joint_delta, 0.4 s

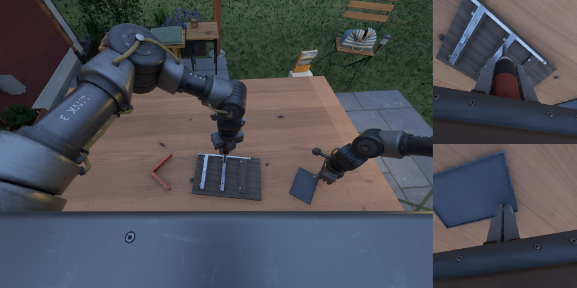R joints 71 62 -122 101 -43 -16 -111, 363 -460 35, 0 0 -100, 82 -57 0, 2. L joints 89 -11 -119 88 -62 0 29, 440 -40 152, 1 1 -100, 34 -94 -1, 31. Torso joints 843. Base. Head 0 60. Camera 116 0 762, 50 0 -87, 0 -100 0

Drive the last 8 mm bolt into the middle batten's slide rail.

R500500500500500500500498 L499501499499501499499479 E501500
